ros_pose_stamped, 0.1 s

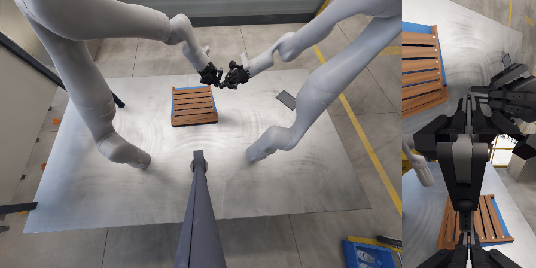R 401 -155 219, 1 77 -64, 100 -1 0, 2. L 397 -116 237, -1 -53 -85, 0 -85 53, 5. Camera -104 -3 800, 36 -2 -93, -6 -100 0
right_pose: {position: {x: 0.4010, y: -0.1549, z: 0.2193}, orientation: {x: -0.642, y: -0.639, z: -0.301, w: 0.297}}
right_gripper: {position: 0.0020}
left_pose: {position: {x: 0.3971, y: -0.1161, z: 0.2371}, orientation: {x: 0.961, y: -0.001, z: -0.004, w: 0.278}}
left_gripper: {position: 0.0048}

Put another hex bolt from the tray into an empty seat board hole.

right_pose: {position: {x: 0.4011, y: -0.1549, z: 0.2194}, orientation: {x: -0.643, y: -0.639, z: -0.300, w: 0.297}}
right_gripper: {position: 0.0160}
left_pose: {position: {x: 0.3971, y: -0.1161, z: 0.2370}, orientation: {x: 0.961, y: -0.001, z: -0.004, w: 0.278}}
left_gripper: {position: 0.0000}
